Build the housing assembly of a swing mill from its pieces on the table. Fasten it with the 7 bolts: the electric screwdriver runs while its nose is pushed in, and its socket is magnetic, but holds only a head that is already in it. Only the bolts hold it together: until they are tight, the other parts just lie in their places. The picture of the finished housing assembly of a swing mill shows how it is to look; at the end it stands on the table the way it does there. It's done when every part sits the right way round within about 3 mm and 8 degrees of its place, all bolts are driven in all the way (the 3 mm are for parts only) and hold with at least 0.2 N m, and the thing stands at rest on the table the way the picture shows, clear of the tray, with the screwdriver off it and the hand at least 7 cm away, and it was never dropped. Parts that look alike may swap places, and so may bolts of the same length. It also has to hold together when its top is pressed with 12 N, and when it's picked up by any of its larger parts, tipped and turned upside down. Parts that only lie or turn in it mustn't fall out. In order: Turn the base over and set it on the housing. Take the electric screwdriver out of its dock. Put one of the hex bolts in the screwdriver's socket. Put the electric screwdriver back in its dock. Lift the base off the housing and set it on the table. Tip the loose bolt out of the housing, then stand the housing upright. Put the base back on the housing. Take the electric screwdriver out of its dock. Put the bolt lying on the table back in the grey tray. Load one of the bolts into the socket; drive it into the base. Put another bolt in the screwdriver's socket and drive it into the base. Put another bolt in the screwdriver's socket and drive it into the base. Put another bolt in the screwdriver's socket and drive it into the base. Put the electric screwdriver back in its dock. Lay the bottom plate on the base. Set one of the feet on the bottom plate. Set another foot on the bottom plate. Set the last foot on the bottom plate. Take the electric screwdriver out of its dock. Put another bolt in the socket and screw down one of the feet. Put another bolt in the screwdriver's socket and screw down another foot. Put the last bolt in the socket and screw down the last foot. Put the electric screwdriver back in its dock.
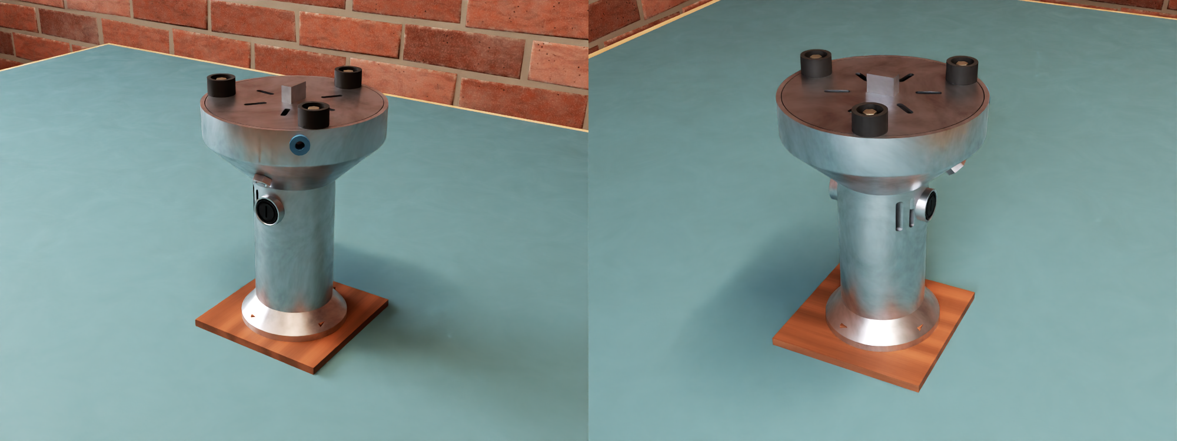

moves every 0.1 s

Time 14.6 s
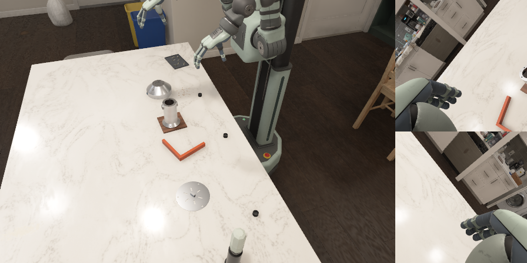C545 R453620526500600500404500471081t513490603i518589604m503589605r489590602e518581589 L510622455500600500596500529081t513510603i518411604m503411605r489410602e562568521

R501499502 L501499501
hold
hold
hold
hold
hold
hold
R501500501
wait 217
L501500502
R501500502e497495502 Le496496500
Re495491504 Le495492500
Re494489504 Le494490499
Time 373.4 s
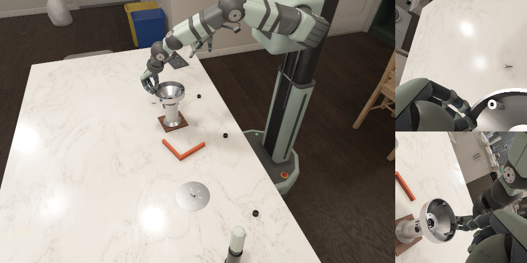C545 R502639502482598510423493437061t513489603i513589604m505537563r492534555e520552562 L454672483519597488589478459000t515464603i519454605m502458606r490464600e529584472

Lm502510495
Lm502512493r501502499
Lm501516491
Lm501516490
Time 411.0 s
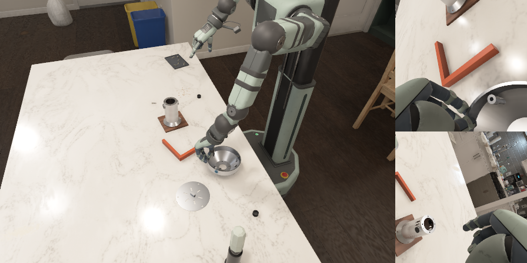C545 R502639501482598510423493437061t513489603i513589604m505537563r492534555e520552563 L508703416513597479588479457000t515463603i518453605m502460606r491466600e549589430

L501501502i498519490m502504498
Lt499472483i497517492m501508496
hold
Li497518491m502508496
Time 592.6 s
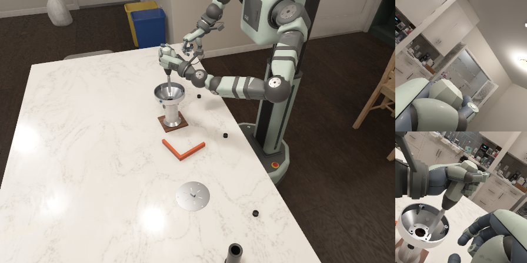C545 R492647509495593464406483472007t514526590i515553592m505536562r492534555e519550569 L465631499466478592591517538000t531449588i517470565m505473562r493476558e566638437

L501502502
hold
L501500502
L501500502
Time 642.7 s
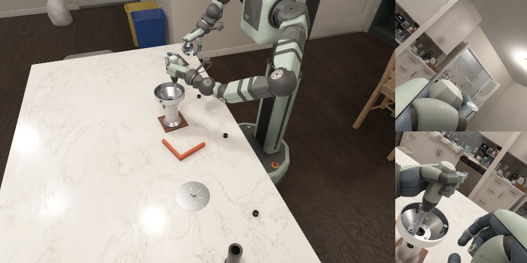C545 R492647509494593464406484472006t515526590i515553591m505537562r492534555e519550569 L472637493466479591591515538000t531449587i517470565m505473562r493476558e568628433

hold
hold
hold
L501505501
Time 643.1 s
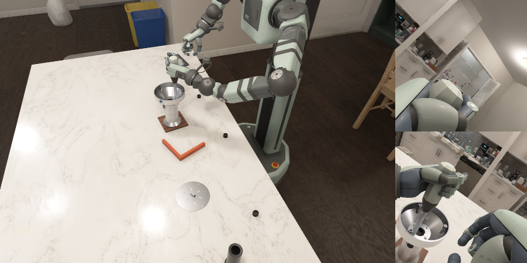C545 R492647509495593464406484472006t515526590i515553591m505537562r492534555e519550569 L472637493466479592591515538000t531448587i517470565m505473562r493476558e568628433

hold
L501506501
hold
hold
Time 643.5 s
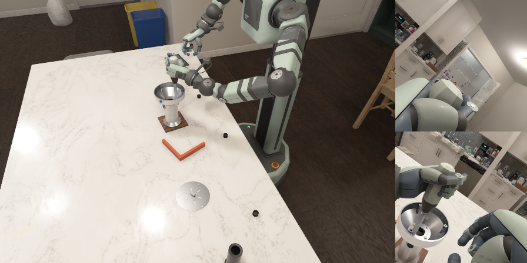C545 R492647509495593464406484472006t515526590i515553591m505537562r492534555e519550569 L472638493466479592591515538000t531449587i517470565m505473562r493476558e568628433

hold
hold
L500505501
L500506501
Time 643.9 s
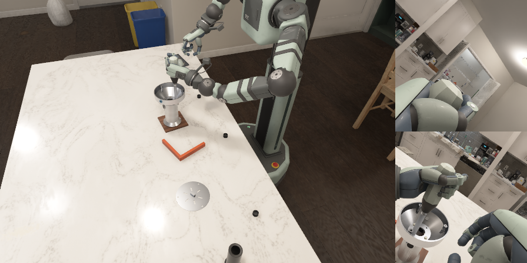C545 R492647509495593464406484472006t515526590i515553591m505537562r492534555e519550569 L472638493466479592591515538000t531448587i517470565m505473562r493476558e567629433

hold
Lt498490494
hold
hold
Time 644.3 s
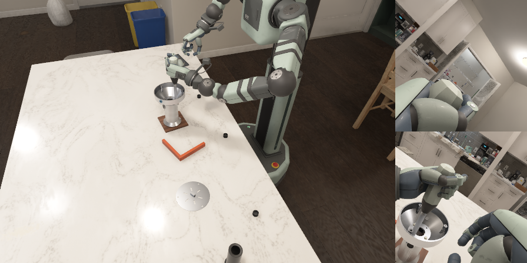C545 R492647509495593464406484472006t515526590i515553591m505537562r492534555e519550569 L472638493466479592591515538000t531448587i517470565m505473562r493476558e567629433

L501505501
hold
hold
L501506501
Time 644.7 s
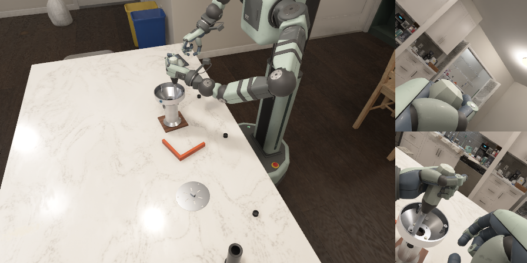C545 R492647509495593464406484472006t515526590i515553591m505537562r492534555e519550569 L472638493466479592591515538000t531448587i517470565m505473562r493476558e567629433

hold
L501505501
hold
hold
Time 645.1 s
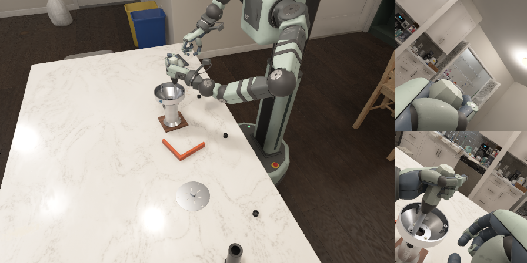C545 R492647509495593464406484472006t515526590i515553591m505537562r492534555e519550569 L472638493466479592591515538000t531448587i517470565m505473562r493476558e567629433

hold
L501506501
hold
L501505501
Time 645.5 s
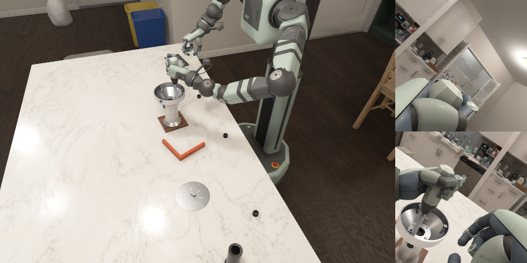C545 R492647509495593464406484472006t515526590i515553591m505537562r492534555e519550569 L472639493466479592591515538000t531448587i517470565m505473562r493476558e567629433

hold
hold
L501505500
L501506500m500490485
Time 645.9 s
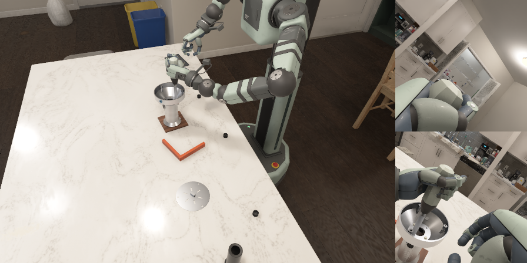C545 R492647509495593464406484472006t515526590i515553591m505537562r492534555e519550569 L472639493466479592591515538000t531448587i517470565m505473562r493476558e567629433

hold
L501505501
hold
hold
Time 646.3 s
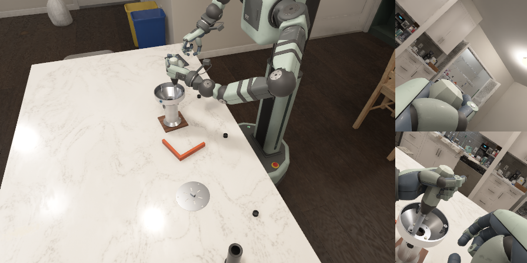C545 R492647509495593464406484472006t515526590i515553591m505537562r492534555e519550569 L472639493466479592591515538000t531448587i517470565m505473562r493476558e567629433

L501506501
hold
hold
hold
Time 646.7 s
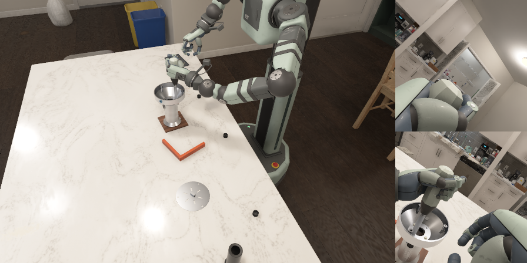C545 R492647509495593464406484472006t515526590i515553591m505537562r492534555e519550569 L472639493466479592591515538000t531448587i517470565m505473562r493476558e567629433

hold
hold
L501505501t497489494
hold
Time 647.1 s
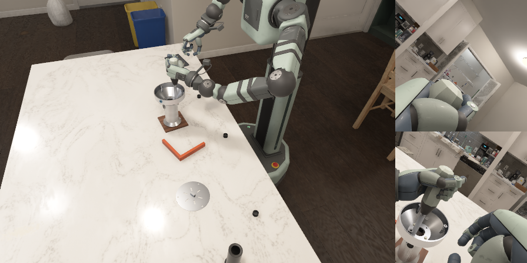C545 R492647509495593464406484472006t515526590i515553591m505537562r492534555e519550569 L472639493465479592591515538000t531448587i517470565m505473562r493476558e567629433

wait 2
Le451457509
hold
L501502501
L501499500
L501497500m501491484
